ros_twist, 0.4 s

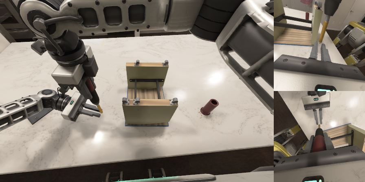R 341 125 1023, 0 0 -100, 99 -14 0, 30. L 345 141 866, -25 -94 -24, -97 25 0, 12. Base. Head -4 53. Camera 114 -5 1308, 60 -4 -80, -7 -100 0

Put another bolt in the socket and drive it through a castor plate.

right_twist: {linear: {x: 0.004, y: -0.051, z: 0.079}, angular: {x: 0.00, y: 0.00, z: 0.00}}
right_gripper: {position: 0.020}
left_twist: {linear: {x: 0.025, y: 0.091, z: -0.002}, angular: {x: 0.12, y: -0.51, z: -0.16}}
left_gripper: {position: 0.012}
cmd_vel: {linear: {x: 0.000, y: 0.000}, angular: {z: 0.000}}
head: {pan: 0.00, tilt: 0.00}
